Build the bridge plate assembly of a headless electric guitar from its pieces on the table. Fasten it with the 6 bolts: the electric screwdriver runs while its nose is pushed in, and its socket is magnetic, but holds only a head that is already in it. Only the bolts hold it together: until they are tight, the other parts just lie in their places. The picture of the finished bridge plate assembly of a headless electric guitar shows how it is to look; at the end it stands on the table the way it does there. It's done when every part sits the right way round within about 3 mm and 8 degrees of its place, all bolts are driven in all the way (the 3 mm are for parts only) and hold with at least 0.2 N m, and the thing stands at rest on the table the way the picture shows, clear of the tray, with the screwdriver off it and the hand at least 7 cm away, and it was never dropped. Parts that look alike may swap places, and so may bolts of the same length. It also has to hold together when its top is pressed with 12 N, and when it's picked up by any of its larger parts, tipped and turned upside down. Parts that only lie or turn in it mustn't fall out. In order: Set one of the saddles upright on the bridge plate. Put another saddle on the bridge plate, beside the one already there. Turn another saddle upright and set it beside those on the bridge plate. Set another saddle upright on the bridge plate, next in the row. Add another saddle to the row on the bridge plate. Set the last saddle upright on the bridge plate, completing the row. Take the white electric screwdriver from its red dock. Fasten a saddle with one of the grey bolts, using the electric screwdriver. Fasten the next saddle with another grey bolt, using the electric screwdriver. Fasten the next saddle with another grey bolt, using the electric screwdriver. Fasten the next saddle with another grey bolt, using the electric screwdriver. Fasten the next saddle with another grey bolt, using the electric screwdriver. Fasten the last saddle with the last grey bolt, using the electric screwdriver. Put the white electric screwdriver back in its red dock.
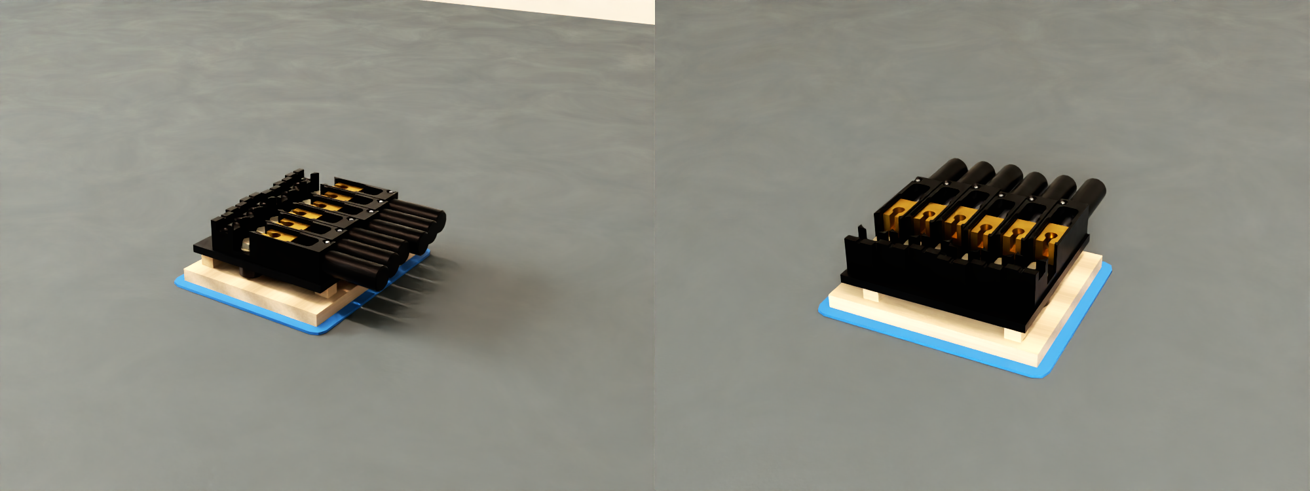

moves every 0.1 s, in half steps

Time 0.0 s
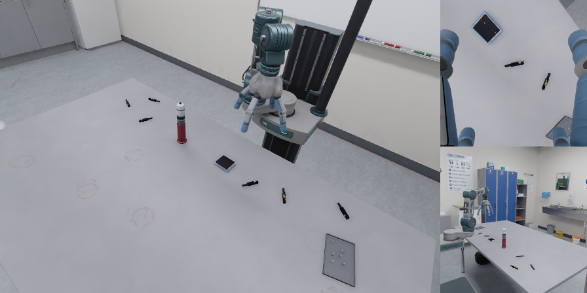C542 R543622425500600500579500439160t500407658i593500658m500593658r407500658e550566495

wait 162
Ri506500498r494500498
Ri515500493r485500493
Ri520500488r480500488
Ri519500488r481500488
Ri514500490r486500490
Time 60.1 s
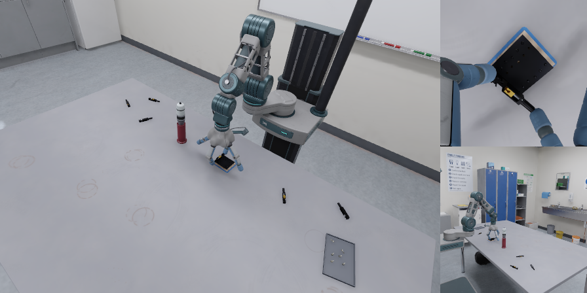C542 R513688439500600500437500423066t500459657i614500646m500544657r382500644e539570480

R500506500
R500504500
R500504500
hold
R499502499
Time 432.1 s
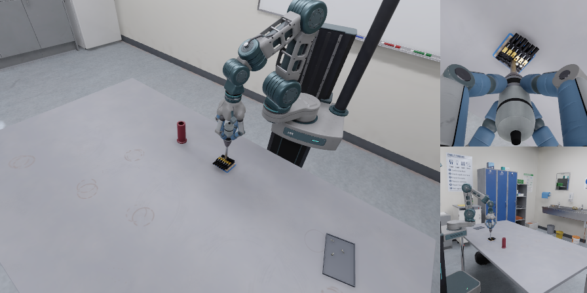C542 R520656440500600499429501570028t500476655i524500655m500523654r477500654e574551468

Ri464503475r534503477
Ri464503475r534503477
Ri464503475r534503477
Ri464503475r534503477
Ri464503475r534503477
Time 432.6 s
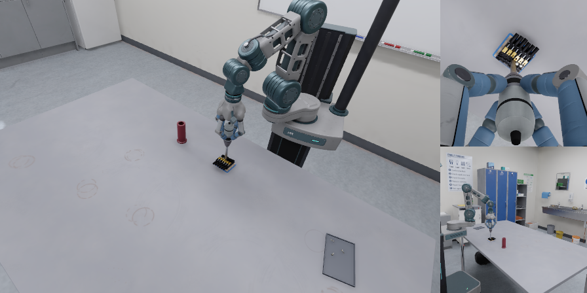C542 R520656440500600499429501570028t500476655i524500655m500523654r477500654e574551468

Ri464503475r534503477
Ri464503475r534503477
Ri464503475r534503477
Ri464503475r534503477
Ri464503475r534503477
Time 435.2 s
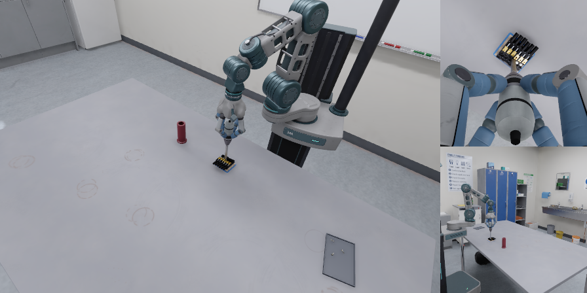C542 R520654440500600499429501570028t500476655i524500655m500523654r477500654e575551469

Ri464503475r534503478
Ri464503474m501468479r534503477
Ri464503475r534503477
Ri464503475m501468480r534503477
Ri464503475m501468480r534503477
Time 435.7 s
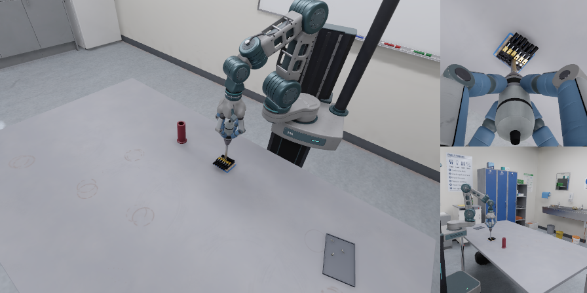C542 R520654440500600499429501570028t500476655i524500655m500523654r476500654e575551469

Ri464503475m501468480r534503477
Ri464503475m501468480r534503477
Ri464503475m501468480r534503477
Ri464503475m501468480r534503477
Ri464503475m501468480r534503477
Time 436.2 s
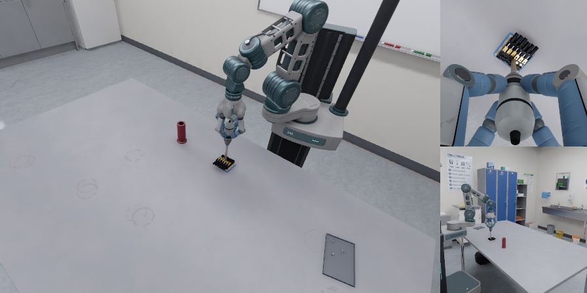C542 R520654440500600499429501570028t500476655i524500655m500523654r476500654e575551469

Ri464503475m501468480r534503477
Ri464503474m501468479r534503477
Ri464503474m501468479r534503477
Ri464503475m501468480r534503477
Ri464503475m501468480r534503477
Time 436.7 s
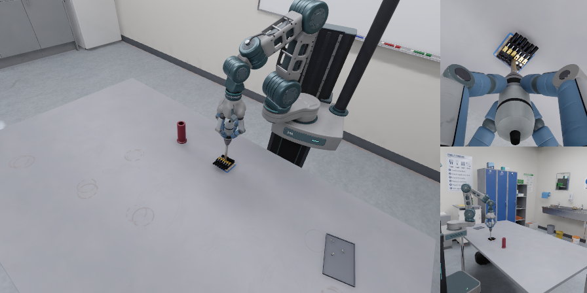C542 R520654440500600499429501570028t500476655i524500655m500523654r476500654e575551469

Ri464503474m501468479r534503477
Ri464503474m501468479r534503477
Ri464503475m501468480r534503478
Ri464503475m501468480r534503478
Ri464503474m501468479r534503477
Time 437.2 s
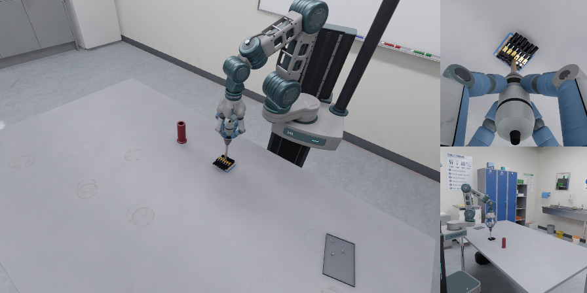C542 R520654440500600499429501570028t500476655i524500655m500523654r476500654e575551469

Ri464503474m501468479r534503477
Ri464503474m501468479r534503477
Ri464503475m501468480r534503478
Ri464503475m501468480r534503478
Ri464503474m501468479r534503477
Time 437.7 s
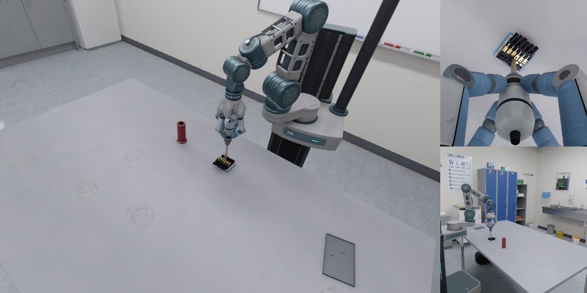C542 R520654440500600499429501570028t500476655i524500655m500523654r476500654e575551469

Ri464503474m501468479r534503477
Ri464503474m501468479r534503477
Ri464503475m501468480r534503478
Ri464503475m501468480r534503478
Ri464503474m501468479r534503477
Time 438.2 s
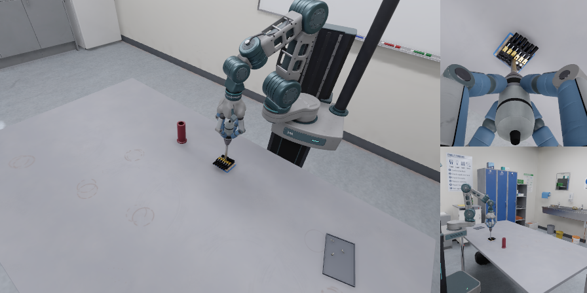C542 R520654440500600499429501570028t500476655i524500655m500523654r476500654e575551469

Ri464503474m501468479r534503477
Ri464503474m501468479r534503477
Ri464503475m501468480r534503478
Ri464503475m501468480r534503478
Ri464503474m501468479r534503477
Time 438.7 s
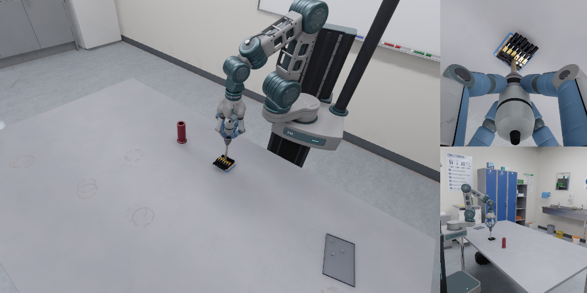C542 R520654440500600499429501570028t500476655i524500655m500523654r476500654e575551469

Ri464503474m501468479r534503477
Ri464503474m501468479r534503477
Ri464503475m501468480r534503478
Ri464503475m501468480r534503478
Ri464503474m501468479r534503477
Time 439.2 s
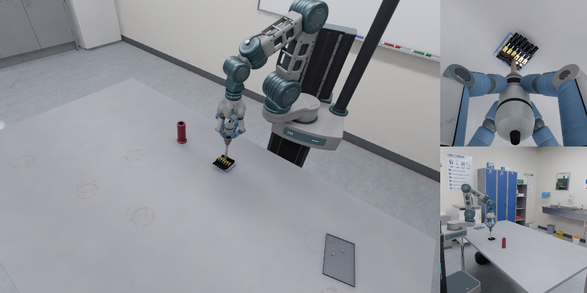C542 R520654440500600499429501570028t500476655i524500655m500523654r476500654e575551469

Ri464503474m501468479r534503477
Ri464503475m501468480r534503478
Ri464503475m501468480r534503478
Ri464503474m501468479r534503477
Ri464503474m501468479r534503477
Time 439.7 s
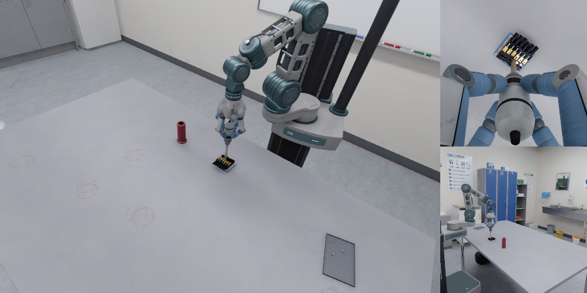C542 R520654440500600499429501570028t500476655i524500655m500523654r476500654e575551469

Ri464503475m501468480r534503478
Ri464503475m501468480r534503478
Ri464503474m501468479r534503477
Ri464503474m501468479r534503477
Ri464503475m501468480r534503478
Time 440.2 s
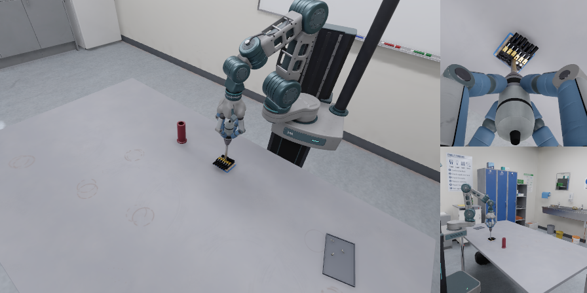C542 R520654440500600499429501570028t500476655i524500655m500523654r476500654e575551469

Ri464503475m501468480r534503478
Ri464503475m501468480r534503478
Ri464503474m501468479r534503477
Ri464503474m501468479r534503477
Ri464503475m501468480r534503478
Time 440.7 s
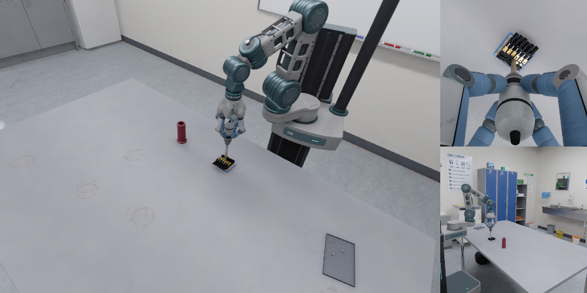C542 R520654440500600499429501570028t500476655i524500655m500523654r476500654e575551469

Ri464503475m501468480r534503478
Ri464503475m501468480r534503478
Ri464503474m501468479r534503477
Ri464503474m501468479r534503477
Ri464503475m501468480r534503478
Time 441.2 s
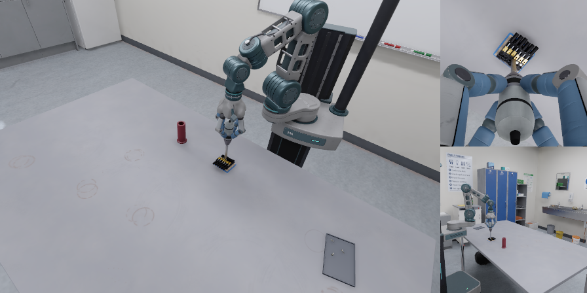C542 R520654440500600499429501570028t500476655i524500655m500523654r476500654e575551469

Ri464503475m501468480r534503478
Ri464503475m501468480r534503478
Ri464503474m501468479r534503477
Ri464503474m501468479r534503477
Ri464503475m501468480r534503478
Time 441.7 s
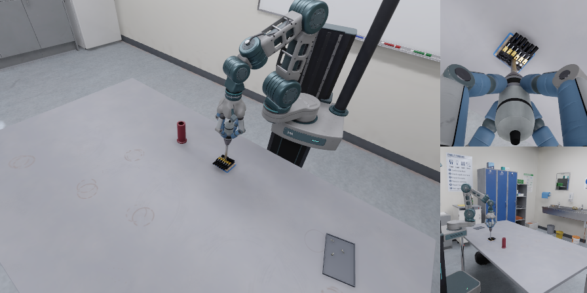C542 R520654440500600499429501570028t500476655i524500655m500523654r476500654e575551469

Ri464503475m501468480r534503478
Ri464503475m501468480r534503478
Ri464503474m501468479r534503477
Ri464503474m501468479r534503477
Ri464503475m501468480r534503478
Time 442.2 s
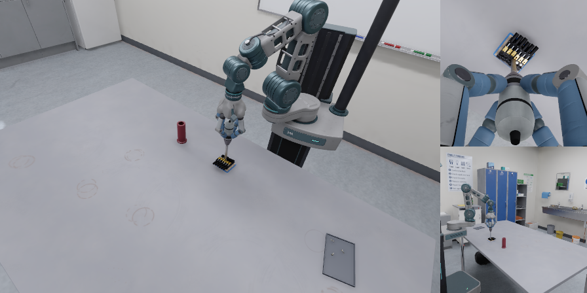C542 R520654440500600499429501570028t500476655i524500655m500523654r476500654e575551469

Ri464503475m501468480r534503478
Ri464503475m501468480r534503478
Ri464503474m501468479r534503477
Ri464503474m501468479r534503477
Ri464503475m501468480r534503478
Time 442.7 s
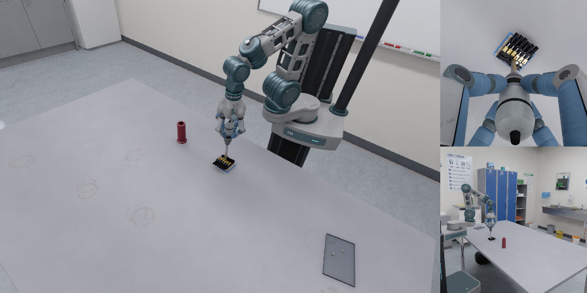C542 R520654440500600499429501570028t500476655i524500655m500523654r476500654e575551469

Ri464503475m501468480r534503478
R500496500i464503475m501468480r534503478
R501488499i464503474m501468479r534503477
R504476496500498500500i464503474m501468479r534503477
R522468479500486500500i464503475m501468480r534503478
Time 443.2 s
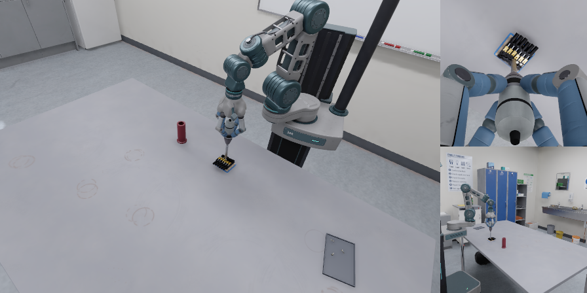C542 R521652440500600499428501570028t500476655i524500655m500523654r476500654e577551469

R542466457500474500500i464503475m501468480r534503478
R558474440500466500500i464503475m501468480r534503478
R565482432500462500500i464503474m501468479r534503477
R568488429501460499500i464503474m501468479r534503477
R569488428501460499500i464503475m501468480r534503478
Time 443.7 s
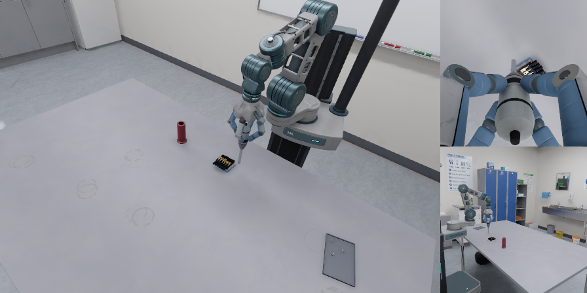C542 R536646425500600500411500545028t500476655i524500655m500523654r476500654e584552470

R569488428500460500500i464503475m501468480r534503478
R568490429500458500500i464503475m501468480r534503478
R569490431499458499500i464503475m501468480r534503478
R569492431499460499500i464503475m501468480r534503478e495496479
R569492431499460499500i464503475m501468480r534503478
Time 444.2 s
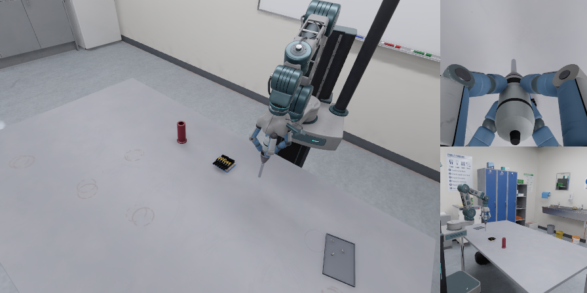C542 R554644406500600500400500508028t500476655i524500655m500523654r476500654e585552465

R568494429500460500500i464503475m501468480r534503478
R568498429500458500500i464503475m501468480r534503478
R568500429499458499500i464503475m501468480r534503478
R568500429499460499500i464503475m501468480r534503478
R568502429499460499500i464503475m501468480r534503478
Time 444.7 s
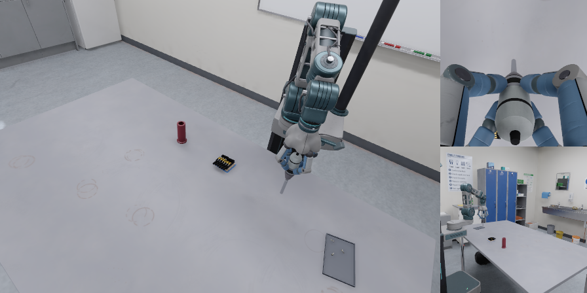C542 R573644387500600500405500470028t500476655i524500655m500523654r477500654e586551452

R568506429499460499500i464503475m501468480r534503478
R568508429499460499500i464503475m501468480r534503478
R565508429500460500500i464503475m501468480r534503478
R565510429499460501500i464503475m501468480r534503478
R565514429497460500500i464503475m501468480r534503478
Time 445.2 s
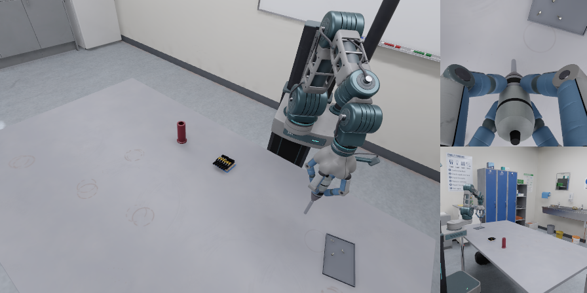C542 R591646368500600501422500437028t500476655i524500655m500523654r477500654e590552433

R566516431499460499500i464503475m501468480r534503478
R566514431499458499500i464503475m501468480r534503478
R566514431499460499500i464503475m501468480r534503478
R564512436497462500500i464503475m501468480r534503478
R558510442497466500500i464503475m501468480r534503478
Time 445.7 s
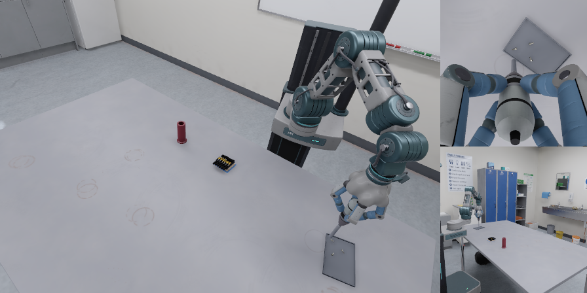C542 R607650351501600501448501415028t500476655i524500655m500523654r477500654e599558415

R542506457499474499500i464503475m501468480r534503478
R526504472500484500500i464503475m501468480r534503478
R509502487i464503475m501468480r534503478
Ri464503475m501468480r534503478
R500496500497500500500i464503475m501468480r534503478
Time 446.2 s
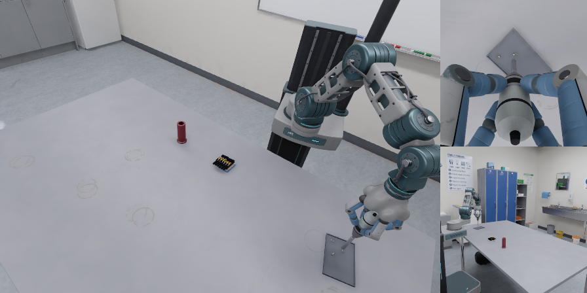C542 R615652342500600501463501407028t500476655i524500655m500523654r477500654e603562409

R499496501i464503475m501468480r534503478
Ri464503475m501468480r534503478
Ri464503475m501468480r534503478
Ri464503475m501468480r534503478
Ri464503475m501468480r534503478
Ri464503475m501468480r534503478
Ri464503475m501468480r534503478
Ri464503475m501468480r534503478
Ri464503475m501468480r534503478
Ri464503475m501468480r534503478
Ri464503475m501468480r534503478
Ri464503475m501468480r534503478
Ri464503475m501468480r534503478
Ri464503475m501468480r534503478
Ri464503474m501468480r534503478
Ri464503474m501468480r534503478
Ri464503475m501468480r534503478
Ri464503475m501468480r534503478
Ri464503474m501468480r534503477
Ri464503474m501468480r534503477
Ri464503475m501468480r534503478
Ri464503475m501468480r534503478
Ri464503474m501468480r534503477
Ri464503474m501468480r534503477
Ri464503474m501468480r534503477
Ri464503475m501468480r534503478
Ri464503475m501468480r534503478
Ri464503474m501468480r534503477
Ri464503474m501468480r534503477
Ri464503474m501468480r534503477
Ri464503475m501468480r534503478
Ri464503475m501468480r534503478
R507506504i464503474m501468480r534503477
R514518508i464503474m501468480r534503477
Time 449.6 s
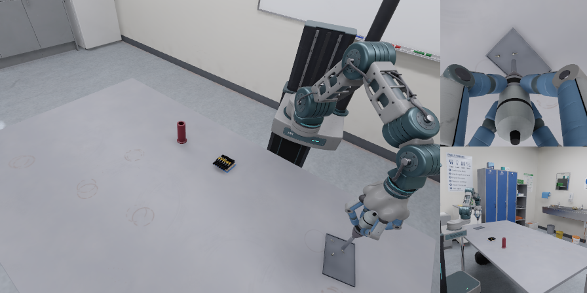C542 R615653343500600500463500407028t500476655i524500655m500523654r477500654e603562409

R514522508i464503474m501468480r534503477
R506518505i464503474m501468480r534503477
R501514501i464503474m501468480r534503477
R500510500i464503474m501468480r534503477
R498506493i464503474m501468480r534503477
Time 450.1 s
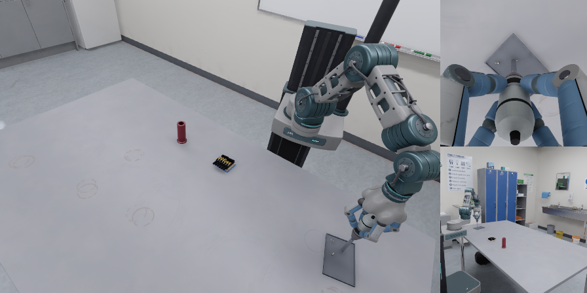C542 R617658344500600500463500407027t500476655i524500655m500523654r477500654e604563408

R496502483i464503475m501469480r534503478
R495502471501502499500i464503475m501468480r534503478
R494502462i464503475m501468480r534503478
R493502461i464503475m501468480r534503478
R493502461497502500500i464503475m501468480r534503478
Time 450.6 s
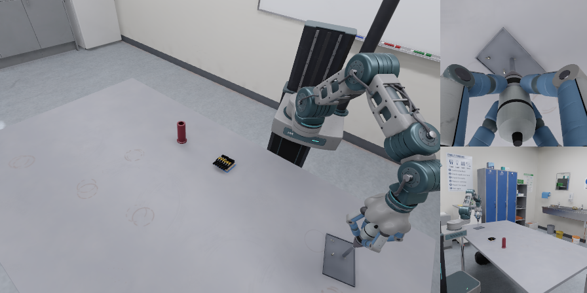C542 R616658336501600501462501407027t500476655i524500655m500523655r477500654e605567402

R493502458i464503475m501468480r534503478
R493502458499502501500i464503475m501468480r534503478
R494502459i464503474m501468479r534503477
R494502459499502499500i464503474m501468479r534503478
R494500462499504499500i464503474m501468479r534503478
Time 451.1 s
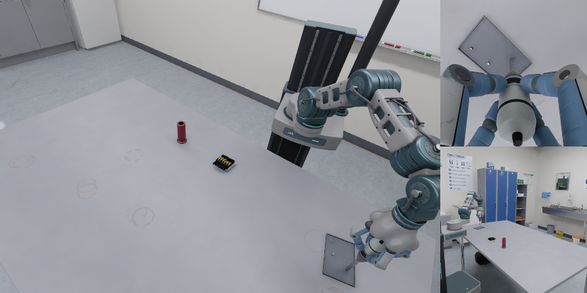C542 R615658325501600501461501408027t500476655i524500655m500523655r477500654e605575394

R497500465i464503475m501468480r534503478
R500500470i464503475m501468480r534503478
R501498479i464503474m501468479r534503478
R501498487i464503474m501468479r534503478
Ri464503474m501468479r534503477
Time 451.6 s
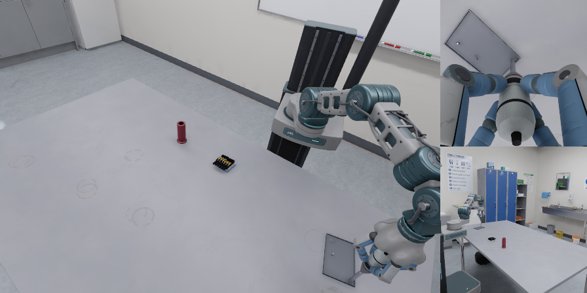C542 R614658319501600501460501409027t500476655i524500655m500523655r477500654e606582389

R500496497i464503474m501468479r534503478
Ri464503474m501468479r534503478
R499492501i464503474m501468479r534503478
R497486506496500499500i464503474m501468479r534503477
R482486516488500492500i464503474m501468479r534503477
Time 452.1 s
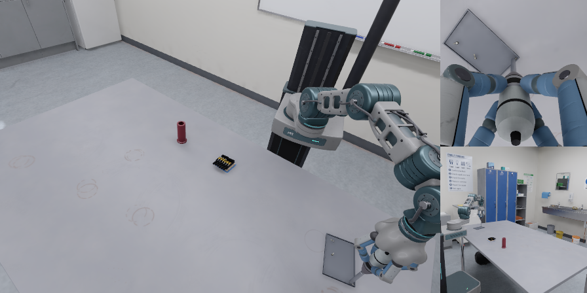C542 R614657319501600500460500409027t500476655i524500655m500523655r476500654e606580390

R466492534482500481500i464503474m501468479r534503478
R457498544478500474500i464503474m501468479r534503478
R458504546476500473500i464503474m501468479r534503478
R462510544476500473500i464503474m501468479r534503478
R459512544476500473500i464503474m501468479r534503478
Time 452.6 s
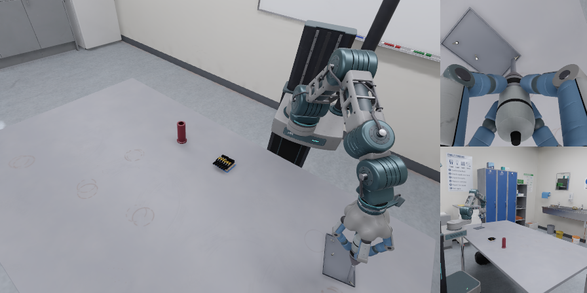C542 R605658328521596480458490410027t500476655i524500655m500523655r476500655e589565406

R458516543475500471500i464503475m501468479r534503478
R459520541475500471500i464503475m501468479r534503478
R461524540475498474500i464503475m501468479r534503478
R462524538475498474500i464503475m501468479r534503478
R463528537476500473500i464503475m501468479r534503478
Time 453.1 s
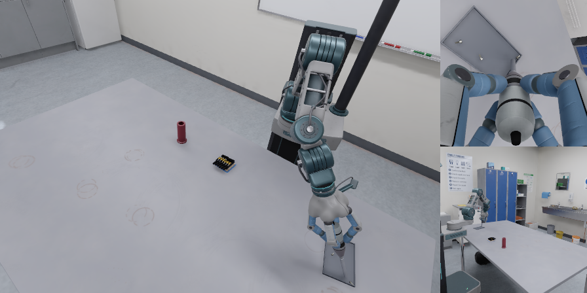C542 R596663337541583461456480413027t500476655i524500655m500523655r476500655e572562415

R465532535475500471500i464503475m501468479r534503478
R466534534473500473500i464503475m501468479r534503478
R467536532475500474500i464503475m501468479r534503478
R470536530475500474500i464503475m501468479r534503478
R474534525476500475500i464503475m501468479r534503478
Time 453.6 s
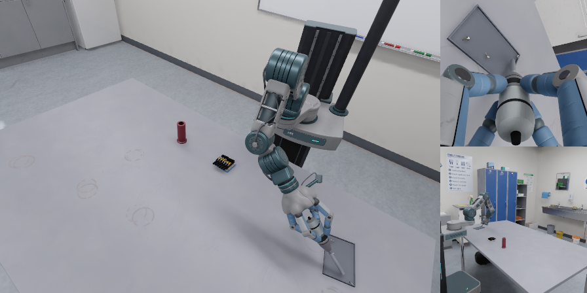C542 R587672346559557443449472419027t500476655i524500655m500523655r476500655e549575413

R480526519482500481500i464503475m501468479r534503478
R488518513488500486500i464503475m501468479r534503478
R496508507i464503475m501468479r534503478
Ri464503475m501468479r534503478
Ri464503475m501468479r534503478
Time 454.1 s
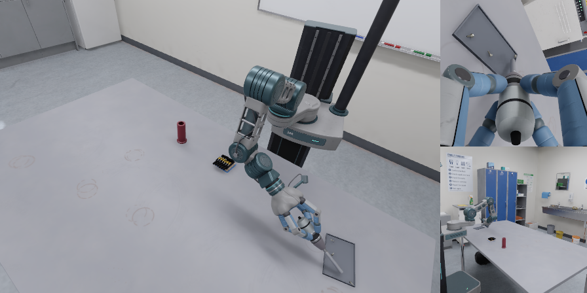C542 R584676349564545438446469422027t500476655i524500655m500523655r476500655e539586412

Ri464503475m501468479r534503478
Ri464503475m501468479r534503478
R500500500499500499500i464503475m501468479r534503478
Ri464503475m501468479r534503478
R499498501i464503475m501468479r534503478
Ri464503475m501468479r534503478
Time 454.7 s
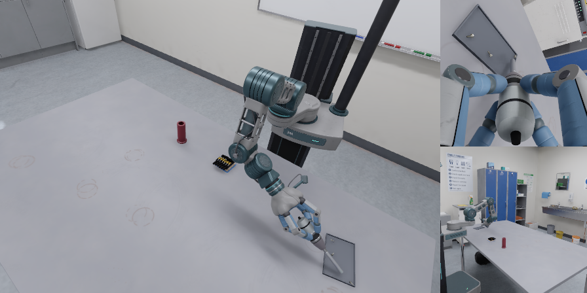C542 R584676348564545438446469422027t500476655i524500655m500523655r476500655e539587412

Ri464503475m501468479r534503478
Ri464503475m501468479r534503478
Ri464503475m501468479r534503478
Ri464503475m501468479r534503478
Ri464503475m501468479r534503478
Ri464503475m501468479r534503478
Ri464503475m501468479r534503478
Ri464503475m501468479r534503478
Ri464503475m501468479r534503478
Ri464503475m501468479r534503478
Ri464503475m501468479r534503478
Ri464503475m501468479r534503478
Ri464503475m501468479r534503478
Ri464503475m501468479r534503478
Ri464503475m501468479r534503478
Ri464503475m501468479r534503478
Ri464503475m501468479r534503478
Ri464503475m501468479r534503478
Ri464503475m501468479r534503478
Ri464503475m501468479r534503478
Ri464503475m501468479r534503478
Ri464503475m501468479r534503478
R501500499i464503475m501468479r534503478
R504500496i464503475m501468479r534503478
R507502493i464503475m501468479r534503478
R507502493i464503475m501468479r534503478
R505502491i464503475m501468479r534503478
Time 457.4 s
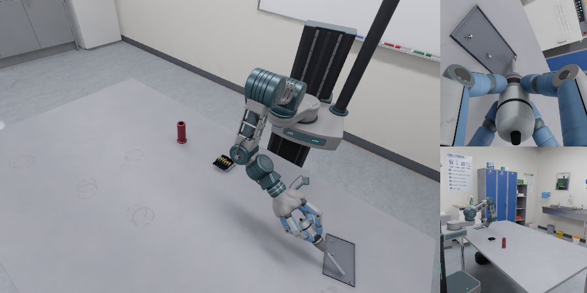C542 R586677347564545438446469422027t500476655i524500655m500523655r476500655e540587410

R505500491i464503475m501468479r534503478
R505500491i464503475m501468479r534503478
R507502493i464503475m501468479r534503478
R507502493i464503475m501468479r534503478
R507500493i464503475m501468479r534503478
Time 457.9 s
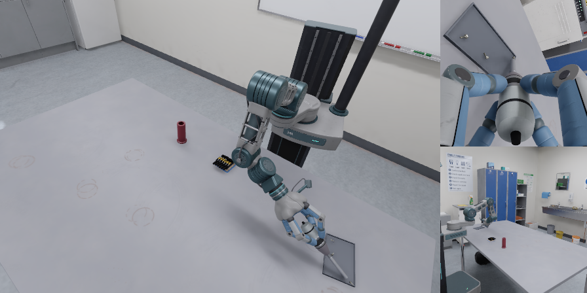C542 R587677345564544438446469422027t500476655i524500655m500523655r476500655e541588408

R507500493i464503475m501468479r534503478
R507502493i464503475m501468479r534503478
R507502493i464503475m501468479r534503478
R505502494i464503475m501468479r534503478
Ri464503475m501468479r534503478
